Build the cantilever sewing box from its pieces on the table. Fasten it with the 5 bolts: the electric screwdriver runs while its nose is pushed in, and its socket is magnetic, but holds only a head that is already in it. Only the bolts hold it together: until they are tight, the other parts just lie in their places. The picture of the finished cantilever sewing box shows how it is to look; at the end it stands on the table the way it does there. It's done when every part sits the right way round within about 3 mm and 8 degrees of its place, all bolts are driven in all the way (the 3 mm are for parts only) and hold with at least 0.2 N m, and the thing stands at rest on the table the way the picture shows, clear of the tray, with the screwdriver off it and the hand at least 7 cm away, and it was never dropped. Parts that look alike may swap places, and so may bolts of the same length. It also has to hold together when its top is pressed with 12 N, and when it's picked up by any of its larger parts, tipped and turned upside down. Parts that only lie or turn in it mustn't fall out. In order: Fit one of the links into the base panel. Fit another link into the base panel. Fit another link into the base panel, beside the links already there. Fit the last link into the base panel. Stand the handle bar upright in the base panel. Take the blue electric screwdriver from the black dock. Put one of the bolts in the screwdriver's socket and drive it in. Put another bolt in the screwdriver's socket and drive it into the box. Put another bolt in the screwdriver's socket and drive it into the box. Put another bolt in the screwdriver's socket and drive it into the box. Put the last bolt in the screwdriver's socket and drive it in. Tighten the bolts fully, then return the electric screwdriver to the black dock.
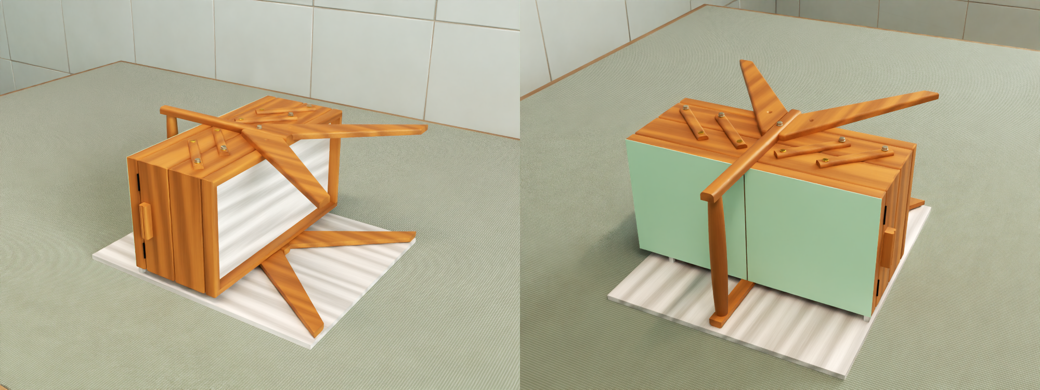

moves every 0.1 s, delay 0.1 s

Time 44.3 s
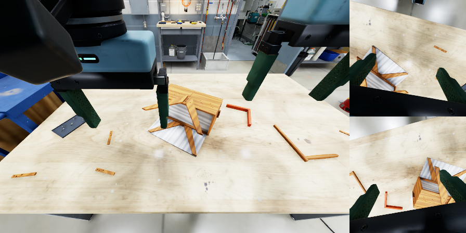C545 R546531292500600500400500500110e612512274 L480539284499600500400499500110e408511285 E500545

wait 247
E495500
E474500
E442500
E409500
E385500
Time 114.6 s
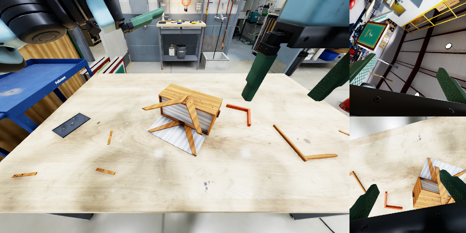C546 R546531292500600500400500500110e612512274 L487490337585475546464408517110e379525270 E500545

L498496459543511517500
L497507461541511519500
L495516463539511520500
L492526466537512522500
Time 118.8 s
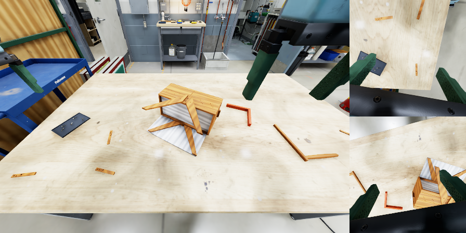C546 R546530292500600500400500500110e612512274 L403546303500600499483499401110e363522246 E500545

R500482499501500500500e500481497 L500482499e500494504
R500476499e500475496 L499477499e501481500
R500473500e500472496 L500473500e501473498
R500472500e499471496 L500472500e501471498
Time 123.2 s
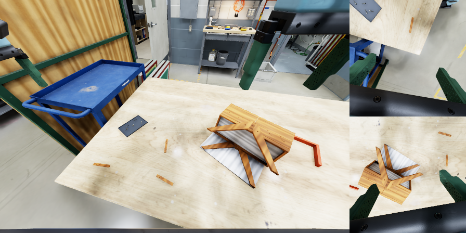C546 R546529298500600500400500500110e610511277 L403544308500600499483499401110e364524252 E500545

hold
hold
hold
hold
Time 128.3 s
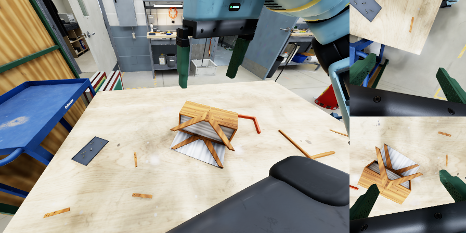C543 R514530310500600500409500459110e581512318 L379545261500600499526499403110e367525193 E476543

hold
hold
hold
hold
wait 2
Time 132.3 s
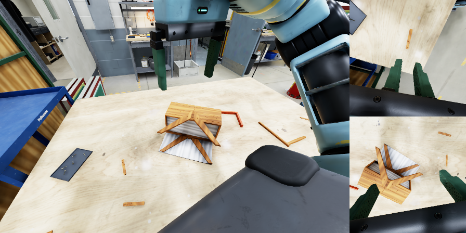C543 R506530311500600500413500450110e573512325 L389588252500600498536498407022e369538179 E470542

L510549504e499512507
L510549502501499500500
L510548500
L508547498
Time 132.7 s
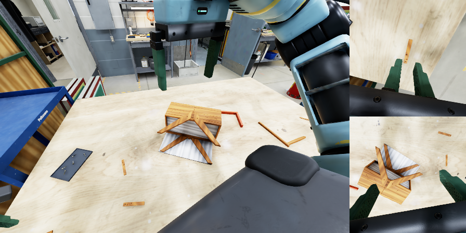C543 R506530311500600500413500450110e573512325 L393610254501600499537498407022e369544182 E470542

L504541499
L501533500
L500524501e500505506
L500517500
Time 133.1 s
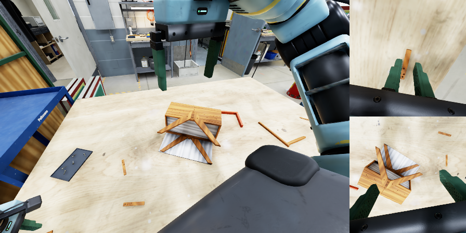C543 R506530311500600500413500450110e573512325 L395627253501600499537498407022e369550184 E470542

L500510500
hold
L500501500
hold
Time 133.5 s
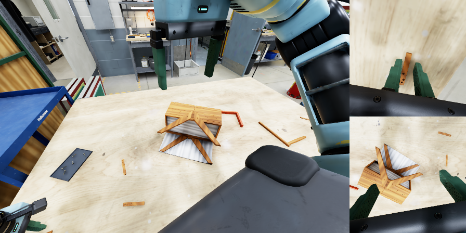C543 R506529311500600500413500450110e573512325 L395630253501600499537499407022e369551185 E470542

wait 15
L500501500
L498507499500499500500
L497514498
L498515499
L499512500
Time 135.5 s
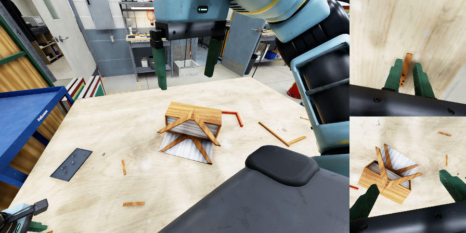C543 R506529311500600500413500450110e573512325 L394633253501600499538499408022e369552185 E470542

L500508500
hold
hold
hold
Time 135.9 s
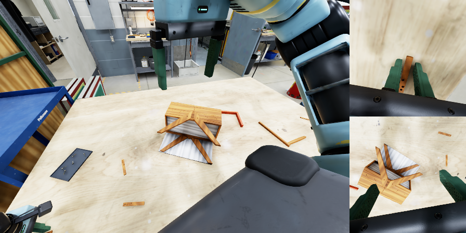C543 R506529311500600500413500450110e573512325 L394637253501600499538499408022e369553186 E470542

L500501500500500500497
hold
L500501500500500500497
hold
L500501500500500500497
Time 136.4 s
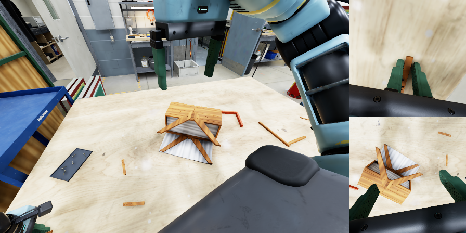C543 R506529311500600500413500450110e573512325 L394637253501600499538499408017e369553186 E470542

hold
L500501500500500500497
hold
L499501500500500500497
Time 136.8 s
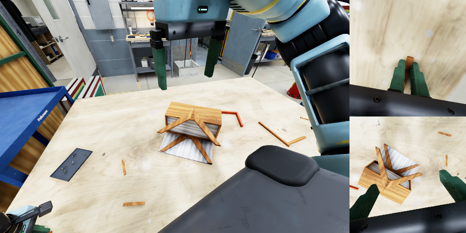C543 R506529311500600500413500450110e573512325 L394637253501600499538499408011e369553186 E470542

hold
hold
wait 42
R500500500500500500460 L500500500
R496506500499501501460e503499499 L499494500
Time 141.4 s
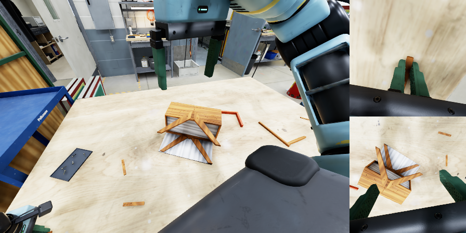C543 R506529311500600500413500450110e573512325 L394637253501600499538499408011e369553186 E470542

R492514500498502503460e506499499 L500484501
R488519499496504507460 L501473503501497498500
R484521498493507512460 L503465505502493496500
R482522497490509515465e517521504 L506466507503487493500
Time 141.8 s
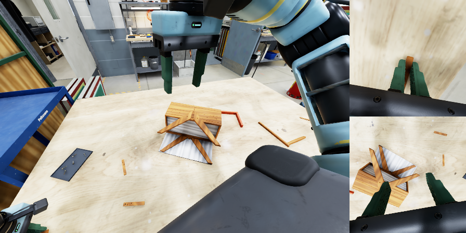C543 R503535311494600497412493453058e575513325 L394631254502600500540499408011e369551185 E470542

R482521496487510518500 L509471508504482489500
R481520495486510518500 L511476509504479487500
R480518496485511518500 L511479510503479486500e501494492
R479518496484510518500e518532502 L512483510502479485500
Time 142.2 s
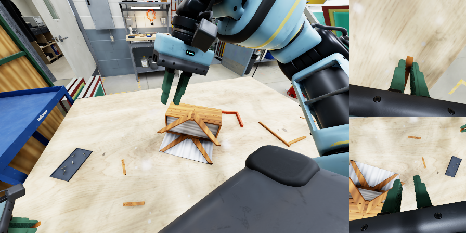C543 R494545309465592480412461473023e585526327 L399616258518598509564495424011e369548179 E470542

R479518497484509517500 L514484510502479485500
R480519496483509516500 L515484510500479484500
R480515495482509516500 L514481512500480484500
R480515495481508516500 L515484512499480483500
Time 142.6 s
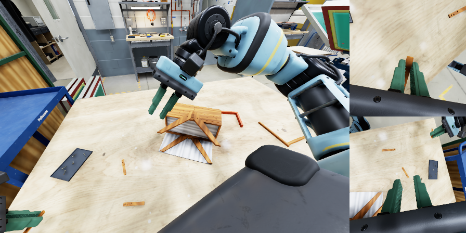C543 R485553307441573466423436498023e591541327 L405608262536591519582479447011e369548177 E470542

R479514495481507516500 L516485512498481482500e500497499
R478514494481506515500 L515485512497482482500
R479513492480506515500 L515485513496482482500
R479512491480505515500 L516486513495482481500
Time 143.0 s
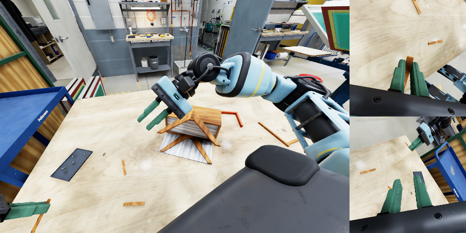C543 R476559305424549456438425523023e593550326 L411602267550582527586458470011e369547177 E470542

R478510492480503515500 L516485513495483481500
R478509493481503513500e488537497 L516486513494485481500
R479509493482502512500 L516487514493486480500
R479507492486501510500 L517486514493486479500
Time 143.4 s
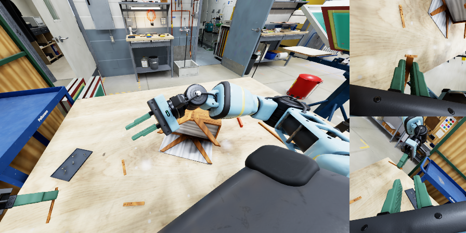C543 R467564301415517451457425549023e590566324 L418595273564568536574433496011e369549178 E470542

R478505491491501506500 L516485513492486479500
R481502490495500503500 L516486512491488479500
R487501491 L516487512491489479500e500502508
R493500495 L516486513490490479500
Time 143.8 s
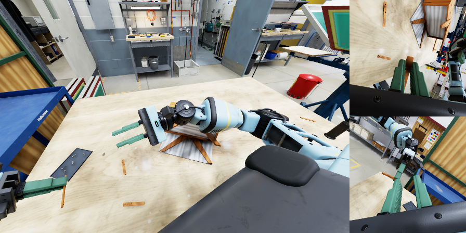C543 R457566297413500450465429561023e581578323 L426588280576548543543413521011e369551182 E470542

L516486512490491478500
L516487512490492478500
L516487513489493478500
L515486513489494477500
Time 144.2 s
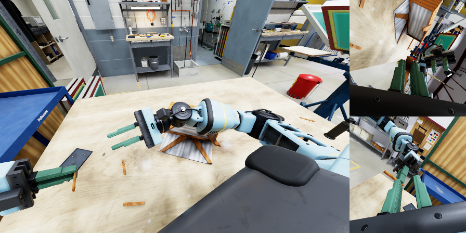C543 R456566296413500450465429561023e580578324 L433582286583529548509409540011e369554186 E470542

L515487513489495477500
L515487514489496479500
L515488514489497480500
L516488514491499483500
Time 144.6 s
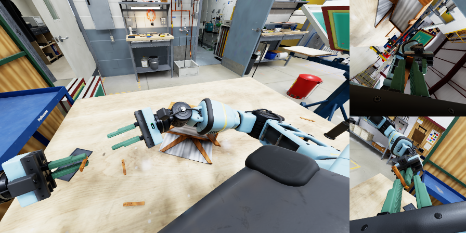C543 R456566296413500450465429561023e580578324 L439577291586511550480418553011e370559190 E470542

L516490513494500488500
L513491512497499493500
L511494509498499497500
L508496505499500499500
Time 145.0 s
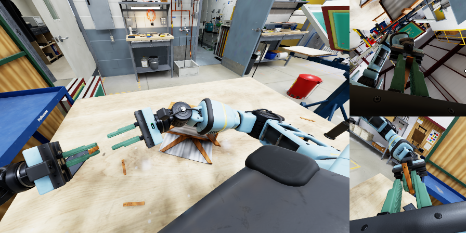C543 R456566296413500450465429561023e580578323 L445572297586500551464429560011e371562197 E470542

L503498502
hold
hold
hold
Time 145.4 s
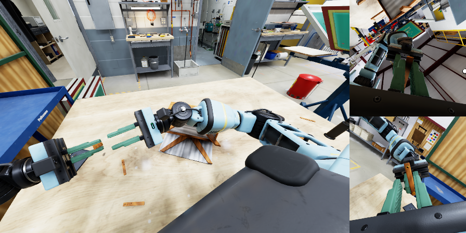C543 R456566296413500450465429561023e580578323 L447571298586499551464430561011e372562199 E470542

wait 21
R497500498
R491498495
R487498493
R485499493500499500500
R487499494e486497504
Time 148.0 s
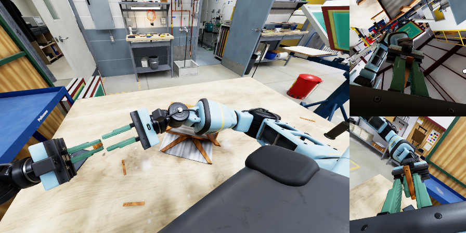C543 R453565294413500450465429561023e577577324 L447571298586499551464430561011e372562199 E470542

R491500496
R495500498
hold
hold
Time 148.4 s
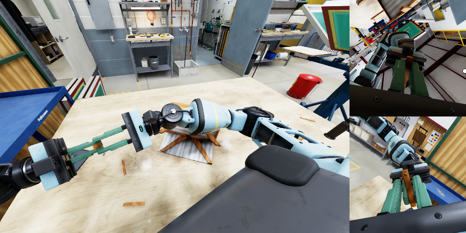C543 R449565292414500449464429561023e572576326 L447571298586499551464430561011e372562199 E470542

R500500499500500500497
R500500499500500500496
R500500500500500500497
hold
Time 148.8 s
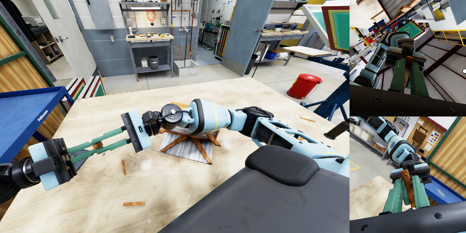C543 R448565292414500450464429561016e572576326 L447571298586499551464430561011e372562199 E470542

R500500500500500500497
hold
R500500500500500500497
hold
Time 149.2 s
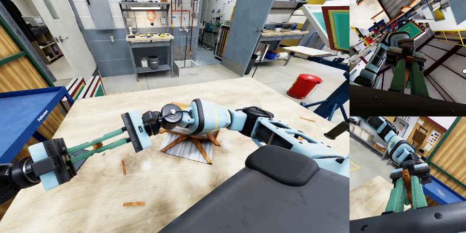C543 R448565292414500450464429561013e572576326 L447571298586499551464430561011e372562199 E470542

R500500500500500500497
hold
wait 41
L500500500500500500511
hold
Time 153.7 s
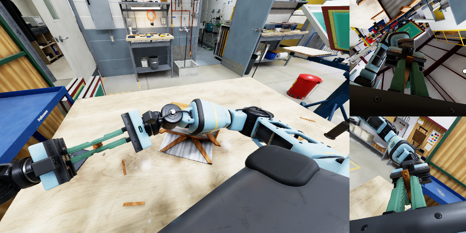C543 R448565292414500450464429561011e572576326 L447571298586499551464430561011e372562199 E470542

hold
hold
R501500500 L499500500
R507500504 L493500496
R515500510 L485501491
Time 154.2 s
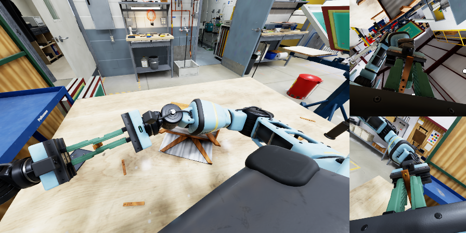C543 R449565292414500449464429561011e573576325 L447571298586499550464430561022e371562198 E470542

R525501516502500498500 L480509489500500507500
R532502521506500496500 L478517492500501515500
R535502523511500494500 L486522499499502521500
R535501522514499491500e531467501 L496526504499502525500e498474512
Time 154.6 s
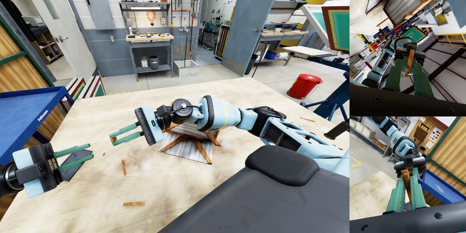C543 R459566299414505450462428558011e582574324 L439575294586509550472426561022e370559194 E470542

R534501523516498489500 L501526507499503526500
R532501525518497488500 L503526508499505526500
R531502524518497488500 L504526509498506526500
R531502523517496488500 L504526510498506526500
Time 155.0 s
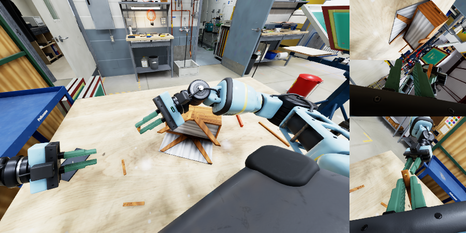C543 R474566309417530452450423539011e594561324 L439586297579541545505422563022e370547201 E470542

R533502524517495487500 L504525509497507526500
R535502526517495487500 L503525508496508526500
R535502526516495487500e509481497 L503525507496509526500
R534501526516494487500 L503525506495510525500e526468541
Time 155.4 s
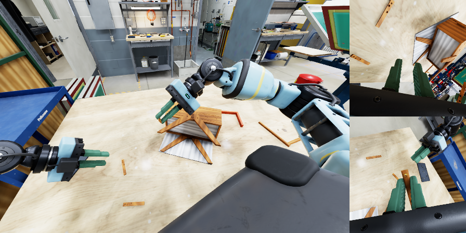C543 R488566320429556458434427515011e600553322 L441598301561571535540434563022e375534216 E470542

R533502526516493487500 L503524506494511524500
R533504528515493487500 L502524507494511523500
R533506527515492486500 L502525505492511523500
R534504526515492486500 L502522506492512523500
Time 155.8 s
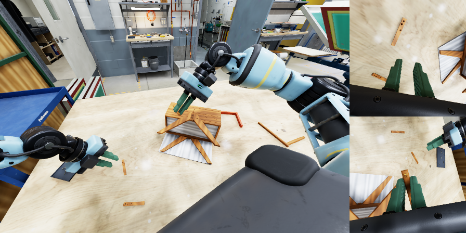C543 R505569333448580469419443489011e602546322 L442612304532593518573463557022e391523239 E470542

R535506526514492486500 L503522505492512521500e536502535
R535507526513491485500e499495501 L502524503492511518500
R533508525513491484500 L502526502494507513500e520520522
R531508526513490485500e499492500 L502524504497504507500e508526514
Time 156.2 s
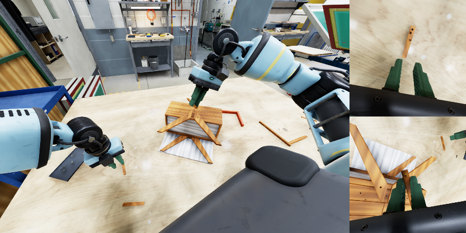C543 R519569343467592480412463471011e603543321 L443619305508600504588491547022e403522249 E470542

R530517526511490484500 L501526499
R528517526511491485500 L500515502
R524530520508493487500 L500513498499500500500
R518533515506495491500 L500502500
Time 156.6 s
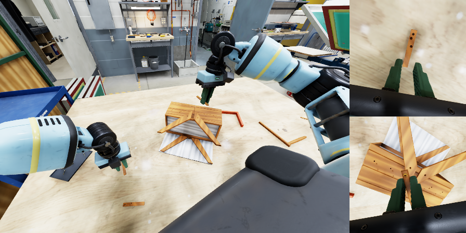C543 R533576354491599494412490454011e603542321 L443629306502600500590498544022e405531253 E470542

R510534508503497495500 L500500500
R503529502
R500522500
R499516500
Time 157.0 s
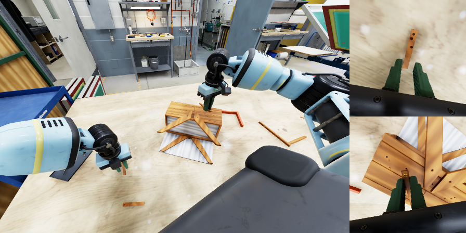C543 R538589358500600499414500449011e604546321 L443630306501600500590499544022e405532254 E470542

R499508500
hold
R500500500
hold
hold
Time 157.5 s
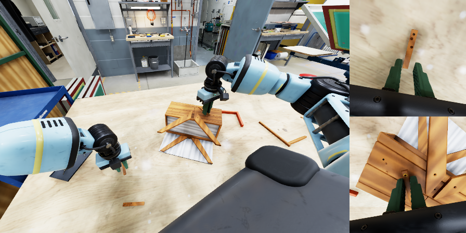C543 R537594358500600499414500449011e604547320 L443630306501600500590499544022e405532254 E470542

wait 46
R499501500
R499503501
R500505501500499500500
R500506501
R500505501
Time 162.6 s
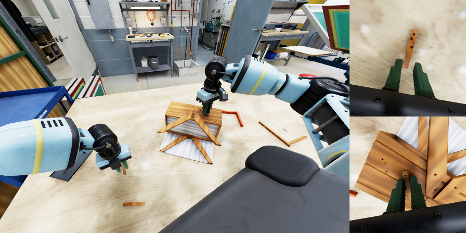C543 R537595358500600499414500449011e604548321 L443630306501600500590499544022e405532254 E470542

R500504501
R500504501
hold
R500501500
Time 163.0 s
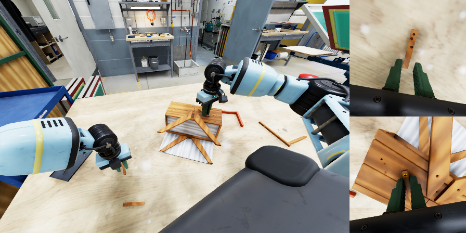C543 R537597359500600499414500448011e604548321 L443630306501600500590499544022e405532254 E470542

R500501500
hold
R500502500
hold
R500500500
R500500500500500500500
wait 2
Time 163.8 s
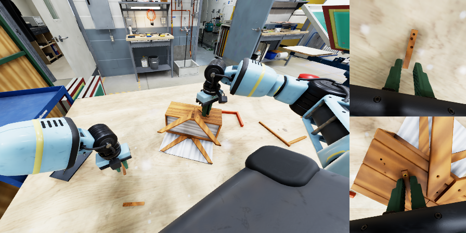C543 R537597359500600500414500448011e604548321 L443630306501600500590499544022e405532254 E470542

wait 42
R500500500500500500508 L500501500
L499507500
L498513499e498512501
L499515499e496516500
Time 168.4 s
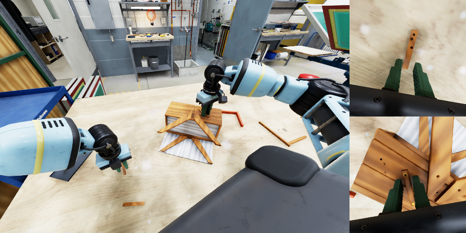C543 R537597359500600500414500448019e604548321 L443631306501600500590499544022e405532254 E470542

L499513500
L500507500e499508500
L500502500
L500501500
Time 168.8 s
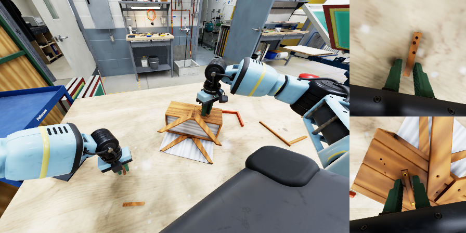C543 R537596359500600500414499449019e604548320 L443636305501600500590499544022e404537254 E470542

hold
L500501500500500500497
hold
L501500500500500500497
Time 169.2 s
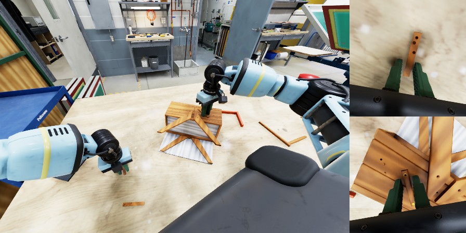C543 R537597359500600499414500448019e604548321 L443636306501600500590499544019e404538254 E470542

hold
L501500500500500500497
hold
L500500500500500500497
